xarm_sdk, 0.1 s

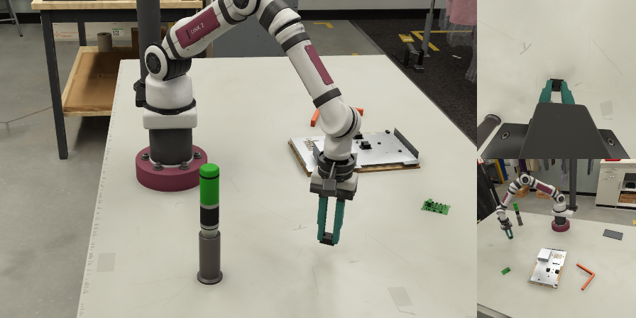R 298 -342 802, 0 0 -100, 89 -46 0, 17. Camera 1 -1324 1496, 11 88 -47, 99 -11 2
arm.set_servo_cartesian([298.3, -342.0, 801.8, -179.9, -0.1, 62.9])
arm.set_gripper_position(186)

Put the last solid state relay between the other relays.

arm.set_servo_cartesian([328.5, -314.8, 812.1, -180.0, 0.0, 65.7])
arm.set_gripper_position(113)
